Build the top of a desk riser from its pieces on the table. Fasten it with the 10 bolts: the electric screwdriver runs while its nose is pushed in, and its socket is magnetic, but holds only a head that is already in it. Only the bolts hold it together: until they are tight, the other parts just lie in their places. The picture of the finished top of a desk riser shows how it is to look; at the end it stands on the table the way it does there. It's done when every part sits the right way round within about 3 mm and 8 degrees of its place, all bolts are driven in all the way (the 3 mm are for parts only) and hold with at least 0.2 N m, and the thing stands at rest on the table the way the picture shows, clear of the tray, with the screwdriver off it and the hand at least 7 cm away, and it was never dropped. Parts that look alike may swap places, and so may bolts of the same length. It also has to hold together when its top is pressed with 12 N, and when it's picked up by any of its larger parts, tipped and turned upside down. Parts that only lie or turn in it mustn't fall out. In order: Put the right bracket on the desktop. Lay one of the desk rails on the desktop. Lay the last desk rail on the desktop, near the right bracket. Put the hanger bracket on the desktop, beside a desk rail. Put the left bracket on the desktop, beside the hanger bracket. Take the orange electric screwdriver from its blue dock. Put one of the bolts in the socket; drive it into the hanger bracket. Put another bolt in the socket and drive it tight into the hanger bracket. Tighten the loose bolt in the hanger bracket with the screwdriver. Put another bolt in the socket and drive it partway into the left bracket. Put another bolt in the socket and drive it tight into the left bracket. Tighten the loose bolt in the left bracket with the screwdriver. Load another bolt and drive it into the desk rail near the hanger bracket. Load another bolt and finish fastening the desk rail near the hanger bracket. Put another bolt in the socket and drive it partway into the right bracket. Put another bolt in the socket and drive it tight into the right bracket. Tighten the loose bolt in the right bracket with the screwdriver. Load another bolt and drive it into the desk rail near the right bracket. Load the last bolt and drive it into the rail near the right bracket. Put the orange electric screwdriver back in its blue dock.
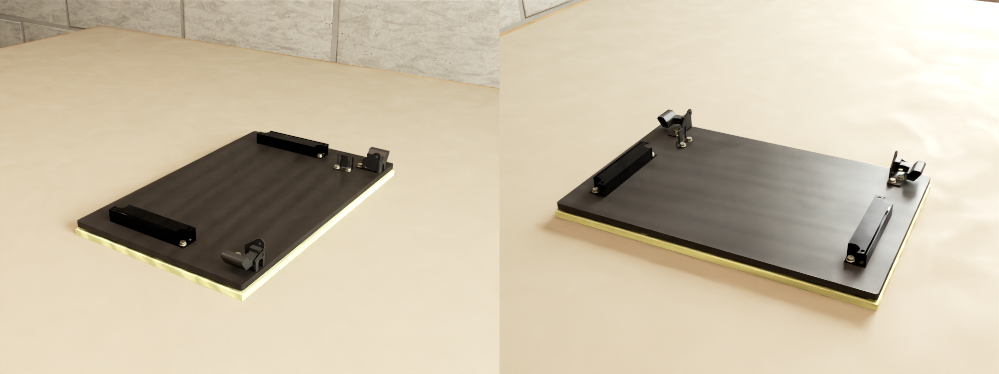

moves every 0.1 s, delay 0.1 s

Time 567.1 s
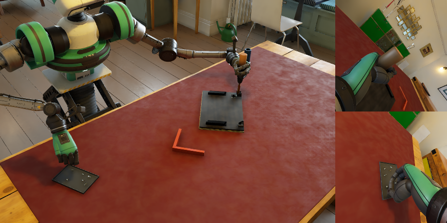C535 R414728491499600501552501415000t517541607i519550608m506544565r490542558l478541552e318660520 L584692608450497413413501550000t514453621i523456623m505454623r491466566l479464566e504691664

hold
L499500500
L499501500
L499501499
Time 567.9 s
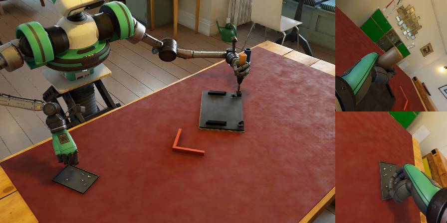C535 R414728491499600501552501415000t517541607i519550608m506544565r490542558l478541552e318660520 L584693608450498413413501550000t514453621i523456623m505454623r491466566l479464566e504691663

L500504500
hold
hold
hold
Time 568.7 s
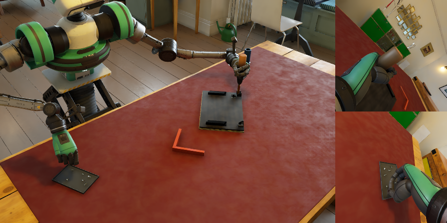C535 R414728491499600501552501415000t517541607i519550608m506544565r490542558l478541552e318660520 L584694607451499413413501549000t514453621i523456623m505454623r491466566l479464566e504691663

L500503500
hold
hold
L500503500
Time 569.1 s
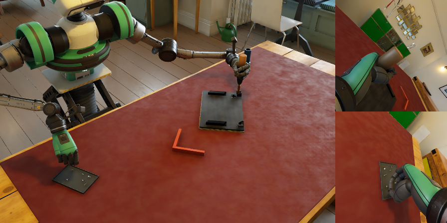C535 R414728491499600501552501415000t517541607i519550608m506544565r490542558l478541552e318660520 L584694607451499413413501549000t514453621i523456623m505454623r491466566l479464566e504691663

hold
hold
hold
hold
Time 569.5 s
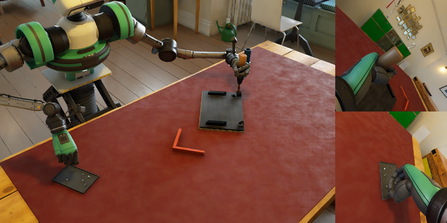C535 R414728491499600501552501415000t517541607i519550608m506544565r490542558l478541552e318660520 L584694607451499413413501549000t514453621i523456623m505454623r491466566l479464566e504691663

hold
hold
L500503500
hold
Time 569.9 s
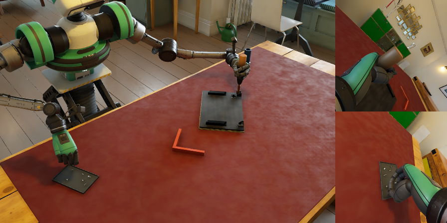C535 R414728491499600501552501415000t517541607i519550608m506544565r490542558l478541552e318660520 L584694607451499413413501549000t514453621i523456623m505454623r491466566l479464566e504691663

hold
hold
L500503500
hold
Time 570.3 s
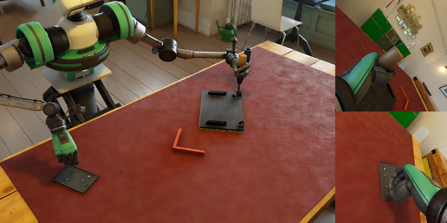C535 R414728491499600501552501415000t517541607i519550608m506544565r490542558l478541552e318660520 L584694607450499413413501549000t514453621i523456623m505454623r491466566l479464566e504691663

hold
hold
hold
hold
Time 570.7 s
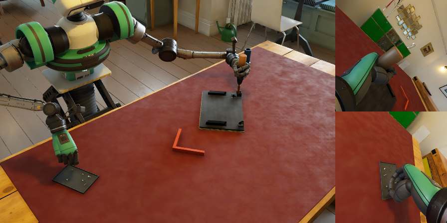C535 R414728491499600501552501415000t517541607i519550608m506544565r490542558l478541552e318660520 L584694607450499413413501550000t514453621i523456623m505454623r491466566l479464566e504691663

hold
hold
hold
hold
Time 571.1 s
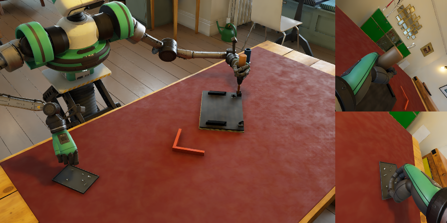C535 R414728491499600501552501415000t517541607i519550608m506544565r490542558l478541552e318660520 L584694607450499413413501550000t514453621i523456623m505454623r491466566l479464566e504691663

hold
hold
L499501500i494513493
L499498500499500500500
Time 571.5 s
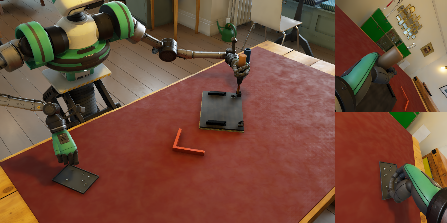C535 R414728491499600501552501415000t517541607i519550608m506544565r490542558l478541552e318660520 L584694607450499413413501550000t514453621i523456623m505454623r491466566l479464566e504691663

L497498500500500498500
L493499499500500495500
L488501499501500491500
L484502499502500487500
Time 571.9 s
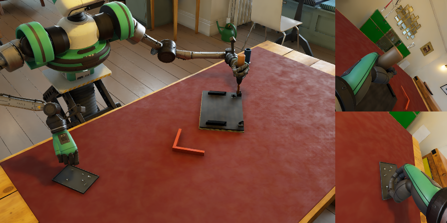C535 R414728491499600501552501415000t517541607i519550608m506544565r490542558l478541552e318660520 L582694607451501413413505549000t514453621i523456623m505454623r491466566l479464566e502693664

L481504498502500486500e484514510
L480505499502501485500
L480506499502501485500
L481507498502500485500
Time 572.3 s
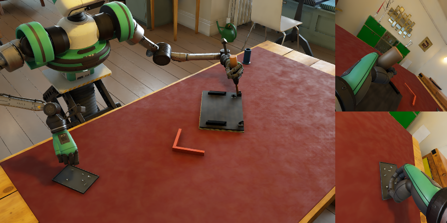C535 R414728491499600501552501415000t517541607i519550608m506544565r490542558l478541552e318660520 L575697607452513413416521550000t514453621i523457623m505454623r491466566l479464566e496698668

L484507498502500487500
L487505499502500489500
L493500499
L497494500
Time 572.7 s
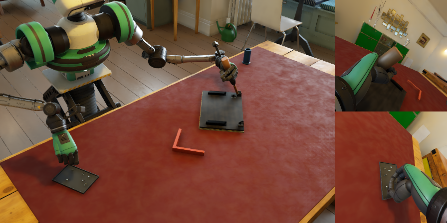C535 R414728491499600501552501415000t517541607i519550608m506544565r490542558l478541552e318660520 L569700606455523414420534550000t514453621i523457623m505454623r491466566l479464566e490703669

L500483500
L500477500
L499476500
L499482500
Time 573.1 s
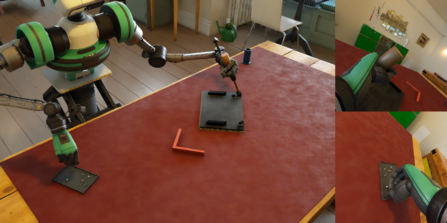C535 R414728491499600501552501415000t517541607i519550608m506544565r490542558l478541552e318660520 L568693606455523414420534550000t514453621i523457623m505454623r491466566l479464566e490703670

L500489500
hold
hold
hold
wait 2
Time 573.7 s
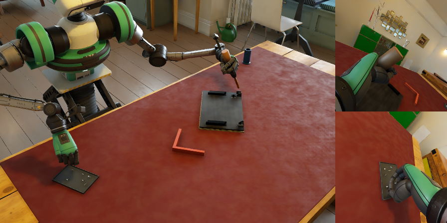C535 R414728491499600501552501415000t517541607i519550608m506544565r490542558l478541552e318660520 L568690606455523414420534550000t514453621i523457623m505454623r491466566l479464566e490702671

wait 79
R500503500
R500510500
R499517500
R499521500
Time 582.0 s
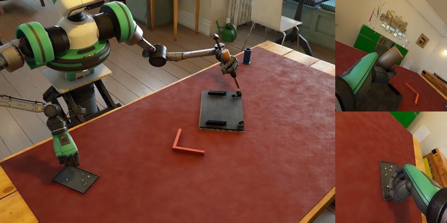C535 R414730491499600501552501415000t517541607i519550608m506544565r490542558l478541552e318660520 L568690606455523414420534550000t514453621i523457623m505454623r491466566l479464566e490702671

R499520500
R498514500
R496507499
R494502496
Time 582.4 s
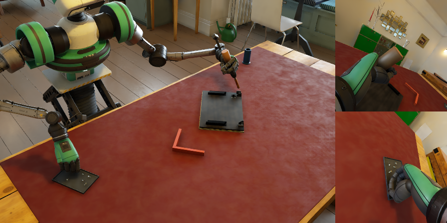C535 R414738491499600501552501415000t517541607i519550608m506544565r490542558l478541552e319664520 L568690606455523414420534550000t514453621i523457623m505454623r491466566l479464566e490702671

R492500495
R492499495
R493498496t502513491i502489491m500500501
R498495499t501506495i501496496m500500502r500500502l501499502
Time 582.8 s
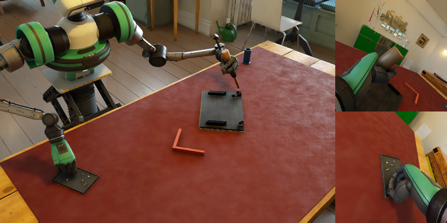C535 R411738489499600501552501415000t517541607i519550608m506544565r490542558l478541552e318661520 L568690606455523414420534550000t514453621i523457623m505454623r491466566l479464566e490702671

R501490501t500496499i499506499m500499508r500499506l501498506
R501482501t500492500i498510500m500499508r500499505l500499504
R500478500
R499480500r500500502l500500502
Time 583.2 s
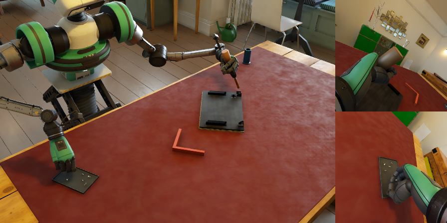C535 R411732489499600501552501415000t517536606i519557607m506543572r490541563l479540557e317659520 L569690606455523414420534550000t514453621i523457623m505454623r491466566l479464566e490702671

R500486500m500500501
R500493500m500500501r500500502l500499502 L499499500501500499500
Rr500500502
Rl500500501
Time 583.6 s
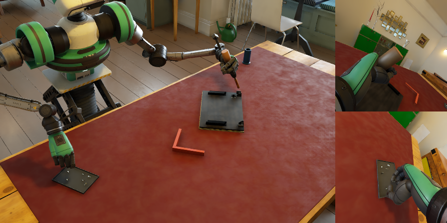C535 R411728489499600501552501415003t517534606i518560607m506543574r490541565l478539559e316657521 L568690605455523414421534550000t514453621i523457623m505454623r491466566l479464566e490702671

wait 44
Rt500498500i500502500
R503498496500504498500
R507496492500509496500t500499500
R511495488501514495500
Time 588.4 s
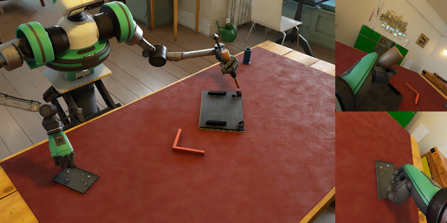C535 R412727488501600501549500413006t517532606i518562607m506543574r490541566l478539560e316657521 L568690606455523414421534550000t514453621i523457623m505454623r491466566l479464566e490702671

R513494486501516495500
R513495485501517494500
R513496485501518494500e516515492
R514499485501518494500
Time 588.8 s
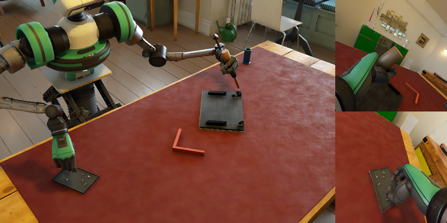C535 R418725482509600501528499404006t517532606i518562607m506543574r490541566l478539560e321663518 L568690605455523414421534550000t514453621i523457623m505454623r491466566l479464566e490702671

R514501485501517494500
R514504485501517494500
R513506486501517495500
R511506488501515495500
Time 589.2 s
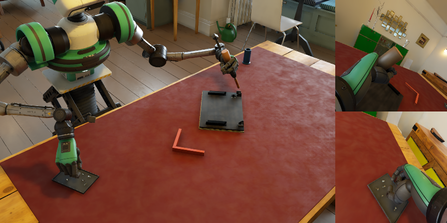C535 R424726476518598500503500400006t517532606i518562607m506543574r490541566l478539560e329671515 L568690605455523414421534550000t514453621i523457623m505454623r491466566l479464566e490703671

R509504491501512496500
R505502495500507498500
hold
hold
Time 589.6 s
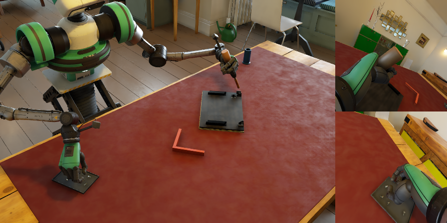C535 R427728473522598498488501401006t517532606i518562607m506543574r490541566l478539560e335676515 L568690605455523414421534550000t514453621i523457623m505454623r491466566l479464566e490703671

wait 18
Lt499483492
hold
R500504500500499500500
R500511499500497500500
R500517499500496499500
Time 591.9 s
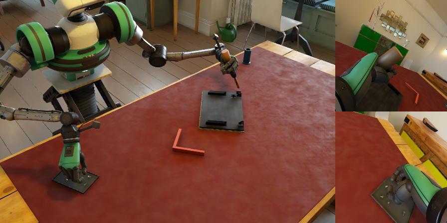C535 R427729473522598498489501401006t517532606i518562607m506543574r490541566l478539560e335676515 L568690606455523414421534550000t514453621i523457623m505454623r491466566l479464566e490703671

R499521500500496499500
R499520500500497500500
R500513500
R500507500
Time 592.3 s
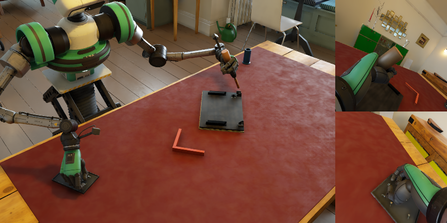C535 R427737472522597500494501400006t517532606i518562607m506543574r490541566l478539560e334678516 L568690605455523414421534550000t514453621i523457623m505454623r491466566l479464566e490703671

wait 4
Ri499500501
Rt500499501
hold
hold
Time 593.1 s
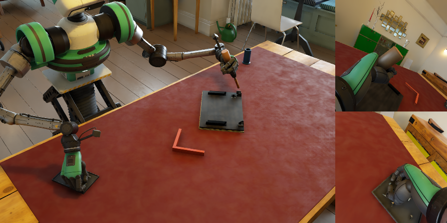C535 R428738472522598500494501400005t517532606i518562608m506543574r490541566l478539560e335679516 L568690606455523414421534550000t514453621i523457623m505454623r491466566l479464566e490703671

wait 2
Rt500505500i500495500
hold
Ri501495500
Ri500495500
Ri500495500
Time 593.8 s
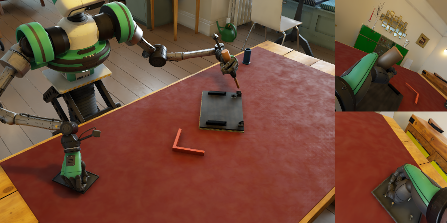C535 R427738472522598500494501400000t517537606i519557608m506543574r490541566l478539560e335679516 L568690606455523414421534550000t514453621i523457623m505454623r491466566l479464566e490703671

Rt500501500i500495500
Rt500502500
Rt500503500i500498500
Rt500504500
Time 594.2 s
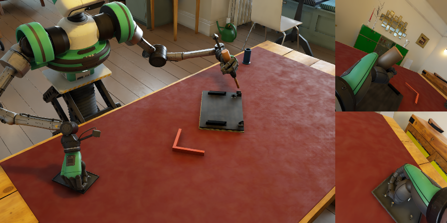C535 R427738472522598500494501400000t517538606i519552608m506543574r490541566l478539560e335679516 L568690606455523414421534550000t514453621i523457623m505454623r491466566l479464566e490703671

Rt500501500
Rt500500499i500498499m500500499r500500499l501500499
Rm500500498r500500498l501500498
Rm500500497r500500497
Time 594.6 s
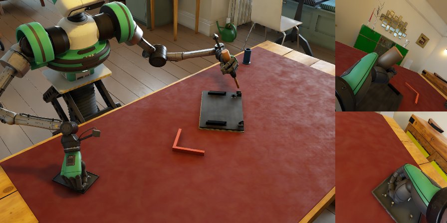C535 R427738472522598500494501400000t517539606i519552608m506543573r490541566l479539559e335679516 L568690606455523414421534550000t514453621i523457623m505454623r491466566l479464566e490703671

Rt500501500l500501498
R500498501m500500498r500500498
R500493501
R499489500
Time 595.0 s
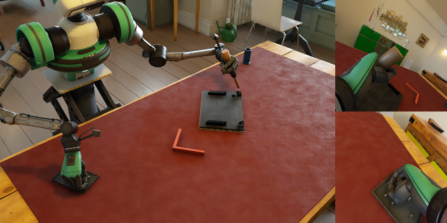C535 R427738473522598500494501400000t517538606i519552608m506543571r490541563l479540557e335679516 L568690606455523414421534550000t514453621i523457623m505454623r491466566l479464566e490703671

R499488499
R499491500
hold
hold
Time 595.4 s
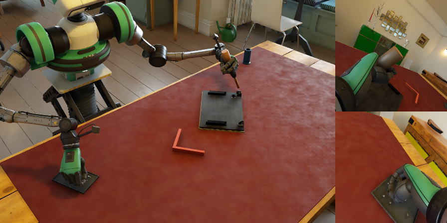C535 R427734473522598500494501400000t517539606i519552608m506543570r490541562l479540557e334677516 L568690606455523414421534550000t514453621i523457623m505454623r491466566l479464566e490703671

hold
Lt500482491
hold
hold
hold
hold
R500499500
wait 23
R500499501500500499500
R503498504501498498500
R507495508503497496500e498495499 L499498499
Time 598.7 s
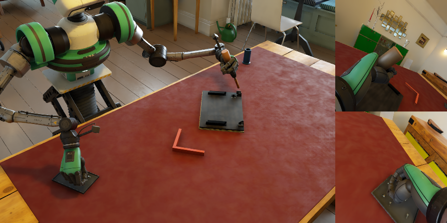C535 R428734473523597500495501400000t517539606i519552608m506543570r490541562l479540557e334677516 L568690605455523414421534550000t514453621i523457623m505454623r491466566l479464566e490703671

R512492512504496493500 L494495495501501500500
R517489516505494490500 L488490490501503501500
R521487520507492488500 L479485483501505503500
R523485523508491487500t500502499 L472479477501506504500e494503505
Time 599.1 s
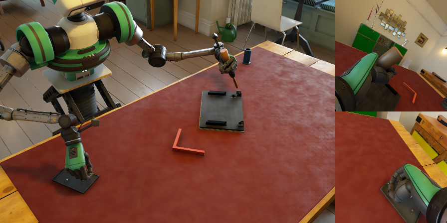C535 R434730479533594508502508400000t517539606i519552608m506543570r490541562l479540557e333676515 L565687603453523415421532553000t514453621i523457623m505454623r491466566l479464566e489703671

R524485525508491487500 L467477473501507504500
R525485525508491486500 L466476472501507504500
R526485525508491486500 L466476471502507505500
R526486525508491486500 L466475471502507505500
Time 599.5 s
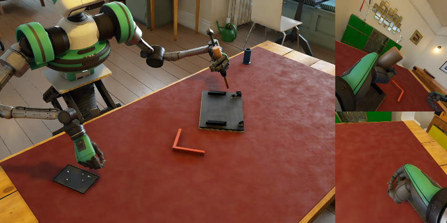C535 R445724490548584524518517403000t517539606i519552608m506543570r490541562l479540557e332676516 L551678591443520420425527560000t514453621i523457623m505454623r491466566l479464566e487704672

R525488525508490486500 L466475471501508505500
R525489526509491486500e505504500 L466475471501508505500
R526489525509491486500 L466475472501507504500
R527489525508491486500 L466476472501507504500e507495497
